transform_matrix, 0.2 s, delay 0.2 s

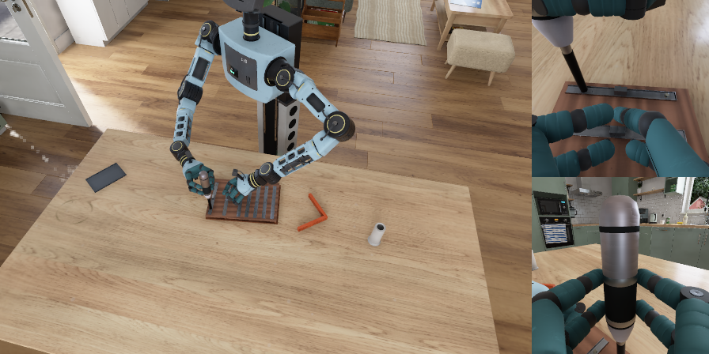R 522 249 164, 17 99 -1, 99 -17 0, 26, tips 19 -21 130, 19 21 130, -19 21 131, -19 -21 130. L 444 255 60, 58 -58 -57, -71 -71 0, 0, tips 1 0 132, 19 -13 105, -19 -13 106, -19 13 106. Base. Camera 895 972 1166, -44 -46 -77, -72 69 -1
right matrix: 0.001 0.986 0.167 0.522 0.010 -0.167 0.986 0.249 1.000 0.001 -0.010 0.164; gripper: 0.026; thumb: 0.019 -0.021 0.130; index: 0.019 0.021 0.130; middle: -0.019 0.021 0.131; ring: -0.019 -0.021 0.130
left matrix: 0.403 -0.707 0.581 0.444 -0.403 -0.708 -0.581 0.255 0.822 0.000 -0.570 0.060; gripper: 0.000; thumb: 0.001 0.000 0.132; index: 0.019 -0.013 0.105; middle: -0.019 -0.013 0.106; ring: -0.019 0.013 0.106
base: 0.000 0.000 0.000

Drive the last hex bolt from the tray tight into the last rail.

right matrix: 0.003 0.986 0.167 0.523 0.012 -0.167 0.986 0.250 1.000 0.000 -0.012 0.159; gripper: 0.011; thumb: 0.019 -0.002 0.123; index: 0.020 -0.010 0.115; middle: -0.018 -0.011 0.116; ring: -0.018 0.010 0.114
left matrix: 0.405 -0.706 0.581 0.445 -0.404 -0.708 -0.580 0.255 0.821 0.000 -0.572 0.060
